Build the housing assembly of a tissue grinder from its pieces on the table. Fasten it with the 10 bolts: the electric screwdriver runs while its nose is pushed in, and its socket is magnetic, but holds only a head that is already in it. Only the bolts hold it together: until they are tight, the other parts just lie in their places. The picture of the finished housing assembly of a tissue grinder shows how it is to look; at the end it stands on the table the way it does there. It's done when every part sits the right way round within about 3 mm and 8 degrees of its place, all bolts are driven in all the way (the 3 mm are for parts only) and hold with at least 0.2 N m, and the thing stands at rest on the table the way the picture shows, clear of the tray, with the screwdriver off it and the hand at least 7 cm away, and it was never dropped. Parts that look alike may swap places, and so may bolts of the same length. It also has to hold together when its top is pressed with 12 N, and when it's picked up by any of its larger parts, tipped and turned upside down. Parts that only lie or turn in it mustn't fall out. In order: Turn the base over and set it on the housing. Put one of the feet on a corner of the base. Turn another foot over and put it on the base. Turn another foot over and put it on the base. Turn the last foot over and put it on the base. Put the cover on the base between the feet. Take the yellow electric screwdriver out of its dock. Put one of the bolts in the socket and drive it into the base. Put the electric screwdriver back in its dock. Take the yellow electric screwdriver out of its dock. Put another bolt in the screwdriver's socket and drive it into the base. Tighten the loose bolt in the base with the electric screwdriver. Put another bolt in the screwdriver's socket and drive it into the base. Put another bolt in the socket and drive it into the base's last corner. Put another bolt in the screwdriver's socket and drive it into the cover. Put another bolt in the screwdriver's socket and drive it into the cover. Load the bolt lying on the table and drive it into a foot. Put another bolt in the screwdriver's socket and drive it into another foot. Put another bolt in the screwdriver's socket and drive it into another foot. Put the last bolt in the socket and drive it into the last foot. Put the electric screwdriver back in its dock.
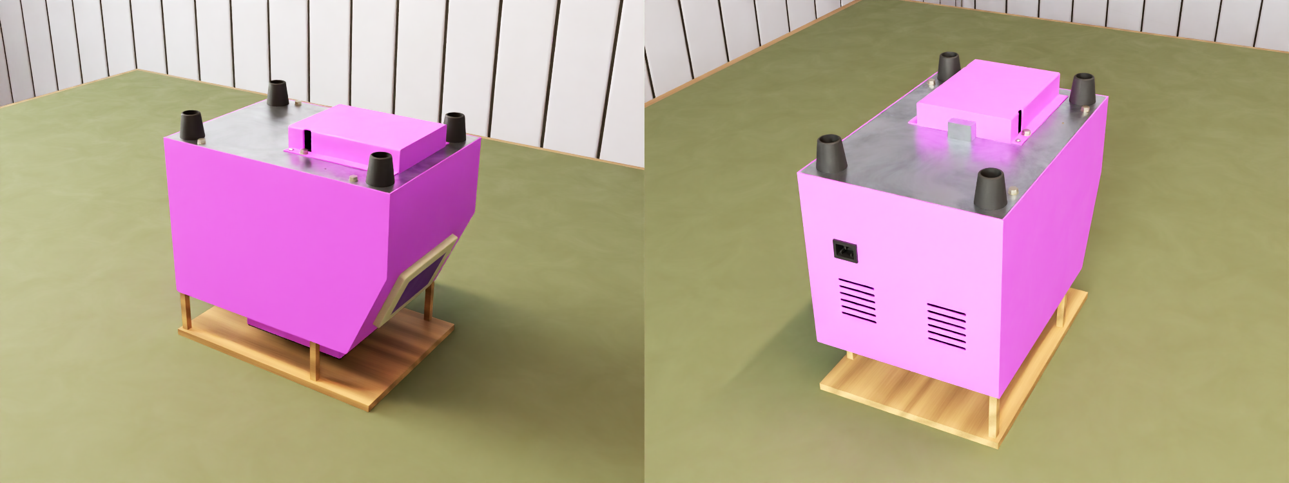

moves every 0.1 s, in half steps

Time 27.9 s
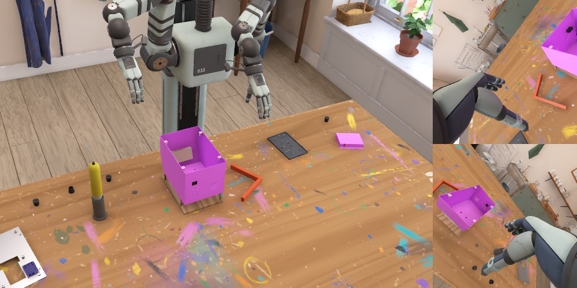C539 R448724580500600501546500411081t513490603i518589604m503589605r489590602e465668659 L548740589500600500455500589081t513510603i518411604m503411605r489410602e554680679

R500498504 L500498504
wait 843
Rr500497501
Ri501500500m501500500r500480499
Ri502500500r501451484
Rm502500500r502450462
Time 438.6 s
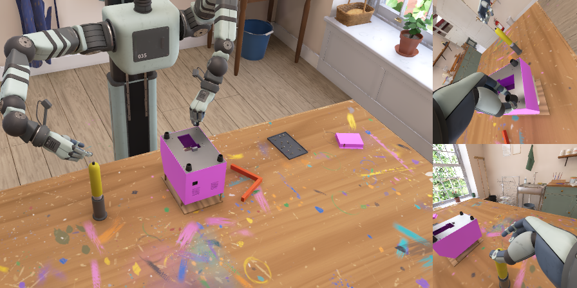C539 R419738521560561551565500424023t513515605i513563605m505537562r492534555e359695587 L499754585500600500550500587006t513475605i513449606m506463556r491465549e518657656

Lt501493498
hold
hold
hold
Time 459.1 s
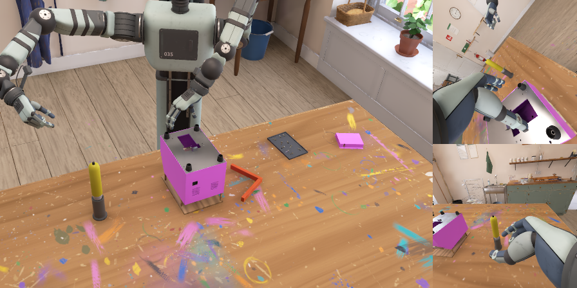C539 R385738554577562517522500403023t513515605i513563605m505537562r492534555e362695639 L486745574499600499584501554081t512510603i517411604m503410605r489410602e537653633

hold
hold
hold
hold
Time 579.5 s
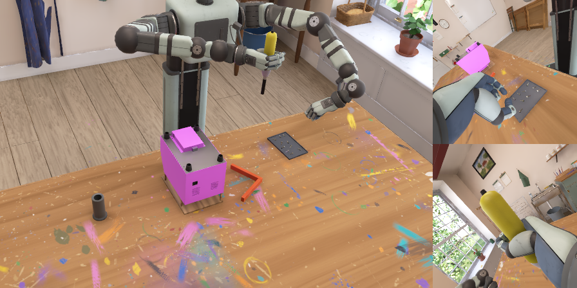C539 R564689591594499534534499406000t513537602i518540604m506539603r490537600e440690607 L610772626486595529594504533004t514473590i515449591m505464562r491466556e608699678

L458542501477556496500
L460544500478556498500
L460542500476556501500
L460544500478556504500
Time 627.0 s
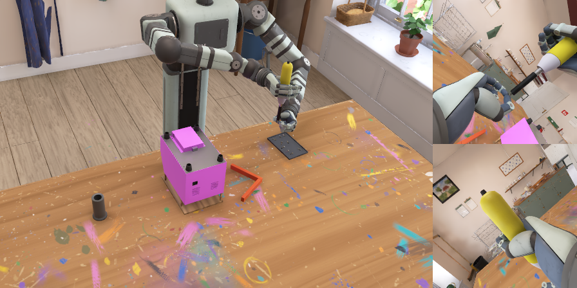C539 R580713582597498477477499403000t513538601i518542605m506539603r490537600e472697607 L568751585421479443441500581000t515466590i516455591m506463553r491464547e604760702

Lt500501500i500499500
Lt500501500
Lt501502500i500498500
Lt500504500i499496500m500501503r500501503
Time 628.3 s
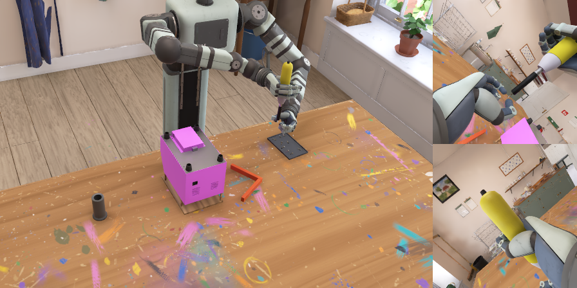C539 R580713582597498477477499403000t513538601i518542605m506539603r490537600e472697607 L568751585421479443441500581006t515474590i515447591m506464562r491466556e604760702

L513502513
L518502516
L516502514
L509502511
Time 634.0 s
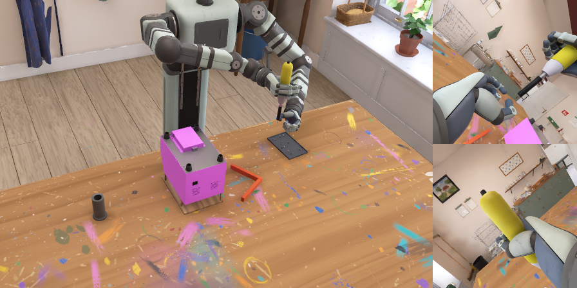C539 R580713582597498477477499403000t513538601i518542605m506539603r490537600e472697607 L572752588421479443441500581006t515474590i515447591m506464562r491466556e606759705

hold
hold
hold
hold
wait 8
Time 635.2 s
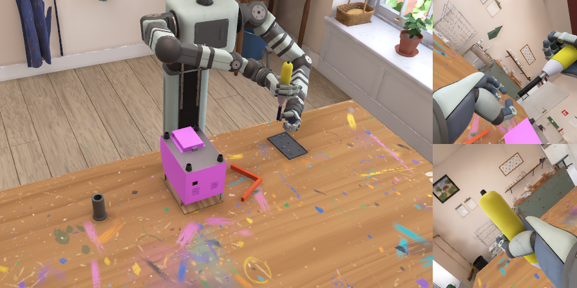C539 R580713582597498477477499403000t513538601i518542605m506539603r490537600e472697607 L572752588421479443441500581006t515474590i515447591m506464562r491466556e606759705

hold
hold
hold
hold
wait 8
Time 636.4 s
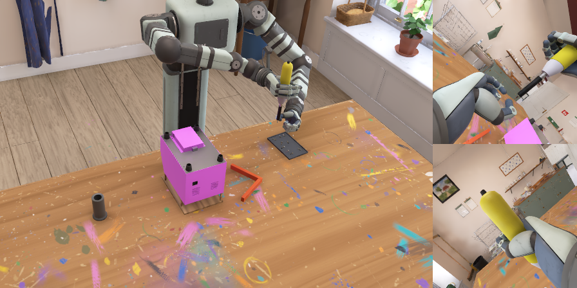C539 R580713582597498477477499403000t513538601i518542605m506539603r490537600e472697607 L572752588421479443441500581006t515474590i515447591m506464562r491466556e606759705

hold
hold
hold
hold
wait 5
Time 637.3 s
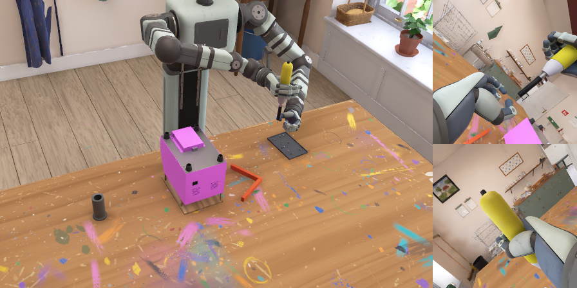C539 R580713582597498477477499403000t513538601i518542605m506539603r490537600e472697607 L572752588421479443441500581006t515474590i515447591m506464562r491466556e606759705

hold
hold
hold
hold
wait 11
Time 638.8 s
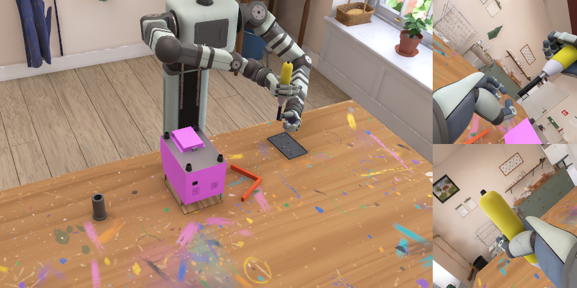C539 R580713582597498477477499403000t513538601i518542605m506539603r490537600e472697607 L572752588421479443441500581006t515474590i515447591m506464562r491466556e606759705

hold
hold
hold
hold
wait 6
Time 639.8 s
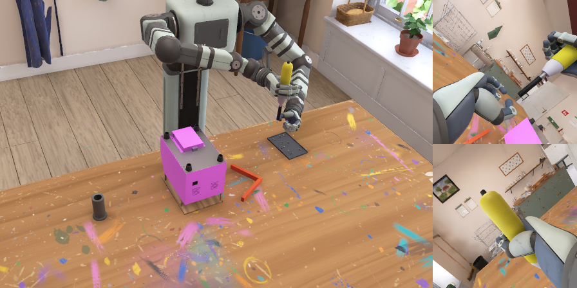C539 R580713582597498477477499403000t513538601i518542605m506539603r490537600e472697607 L572752588421479443441500581006t515474590i515447591m506464562r491466556e606759705

hold
hold
R490496501 L498500502502504496500i500501500
R482498500502498502500 L501504506503510492500t500497499i500503499m500500499r500500499
R466498498502494502500 L503506512506520485500t501494498i501505498m500500497r500500497
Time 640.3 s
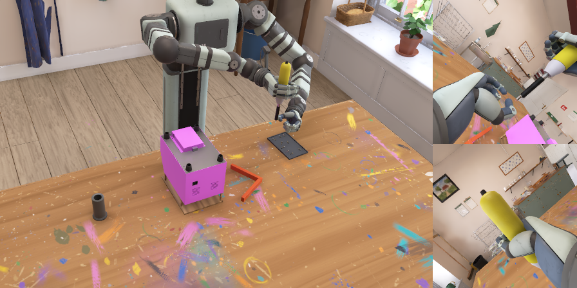C539 R578713582597499478478500403000t513538601i518542605m506539603r490537600e471697606 L572753589417483447446501584004t515473590i515449591m506464562r491466555e608758705

R451498495500492500500 L504512516510530479500i501505498
R435496493500490500500 L508516519511540473500t501496499i501504499m500500497r500500498
R425498492500488500500 L511520523510548467500t499503502i499497502m500500502r500500502
R421498490500488500500 L511520525510552463500t499504502m500500502
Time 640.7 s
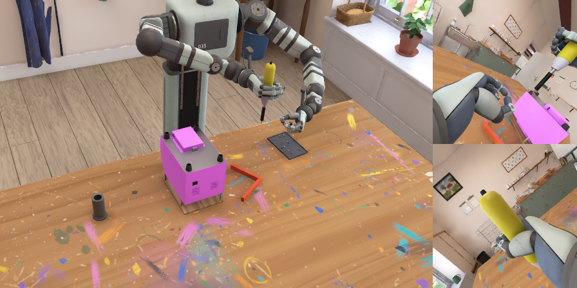C539 R564713580599498485485500401000t513538601i518542605m506539603r490537600e457691606 L574759594403506475475503597000t515470590i515451591m506464560r491466554e614747702

R421500492500488500500 L507520525508552461500m500500503
R423500492500488500500 L505520526502550462500
R421500492500486502500 L505520526498550462500
R421498492498486502500 L505520526496552462500
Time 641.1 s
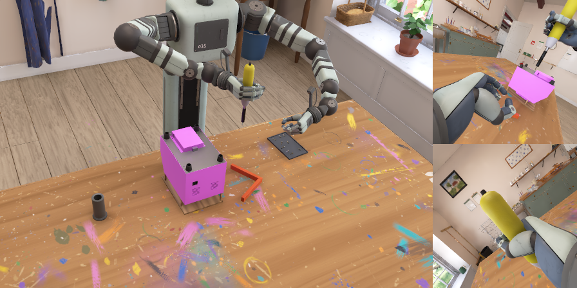C539 R548713579600498494494500400000t513538601i518542605m506539603r490537600e439689608 L576765600407534511513503599004t514472590i515448592m506464562r491466555e615732690

R421498492498488500500 L505520526492552463500
R421500492500488500500 L505520526488550463500
R421500494500486500500 L505522528484550464500
R423500494500486500500 L505522530480552466500
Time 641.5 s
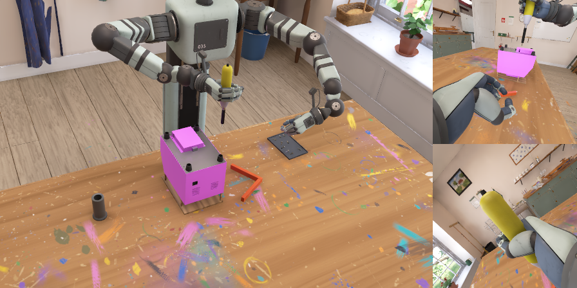C539 R532714577600498502502499400000t513538601i518542605m506539603r490537600e420693613 L578770605426556536546504589004t514472590i515448592m506464562r491466555e608719676

R425498494500488500500 L503522532478552468500
R425498492500488502500 L503524532475552471500
R425498492500488502500 L504526534471552475500
R425498494500488502500 L504526536470550479500
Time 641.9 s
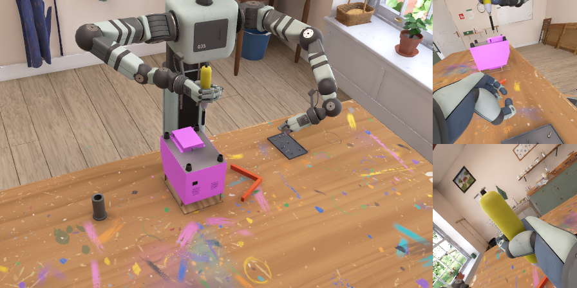C539 R514714575599497512512499401000t513538601i518542605m506539603r490537600e405699623 L580777613460580546580505560004t514472590i515448592m506464562r491466555e603711669

R425498494500486500500 L506526536468550481500
R425498494498486500500 L506526536466552484500
R425498492498488502500 L504526536464552486500
R425498494500488502500 L506526538463550490500
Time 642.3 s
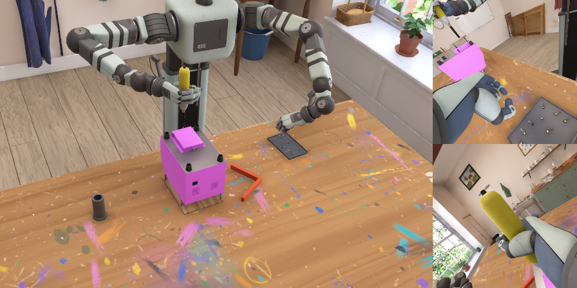C539 R497714573598497522522499402000t513538601i518542605m506539603r490537600e394709633 L582783619486593533597506524004t514472590i515448592m506464562r491466555e601704669

R427498496500486502500 L508524537463550496500
R427496494500486502500 L510526537464550498500
R427496494498488502500 L510528533466548502500
R433502495498488500500 L507532529470542503500
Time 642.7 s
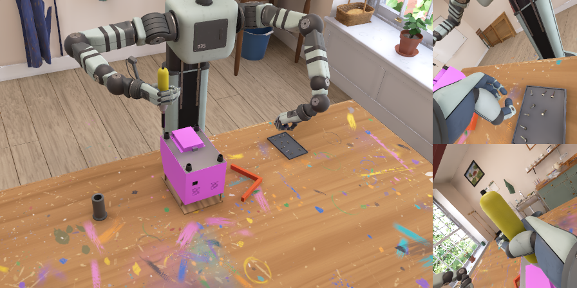C539 R481714571595497531531499405000t513538601i518542605m506539603r490537600e389718641 L584789626495599511599507486004t514472590i515448592m506464562r491466555e600698670

R445506496500490500500 L507540525476532503500e502510500
R462508498500494502500 L506544517484520502500
R478510500498496502500 L503546510492510501500
R490510501 L500536504496504500500
